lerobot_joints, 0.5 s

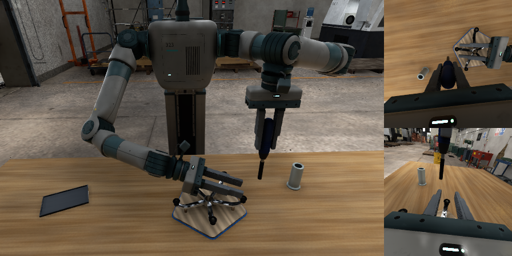R joints 46 17 -62 84 -81 32 -55, 645 167 101, 17 95 -26, 98 -18 0, 40. L joints 87 41 -77 99 -91 101 -122, 627 236 245, 1 0 -100, 0 -100 0, 31. Torso joints 694. Camera 1173 22 586, -89 1 -46, 2 100 -1
{"right_j1.pos": 45.7, "right_j2.pos": 17.2, "right_j3.pos": -62.3, "right_j4.pos": 83.7, "right_j5.pos": -80.7, "right_j6.pos": 31.9, "right_j7.pos": -55.1, "right_grip.pos": 31, "left_j1.pos": 87.1, "left_j2.pos": 41.0, "left_j3.pos": -76.7, "left_j4.pos": 98.9, "left_j5.pos": -91.1, "left_j6.pos": 101.2, "left_j7.pos": -122.5, "left_grip.pos": 24, "t1.pos": 694.1}

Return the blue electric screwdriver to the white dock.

{"right_j1.pos": 57.6, "right_j2.pos": 33.9, "right_j3.pos": -72.1, "right_j4.pos": 104.0, "right_j5.pos": -97.1, "right_j6.pos": 41.6, "right_j7.pos": -25.8, "right_grip.pos": 31, "left_j1.pos": 88.2, "left_j2.pos": 57.7, "left_j3.pos": -74.6, "left_j4.pos": 108.5, "left_j5.pos": -86.7, "left_j6.pos": 103.2, "left_j7.pos": -128.9, "left_grip.pos": 12, "t1.pos": 696.1}
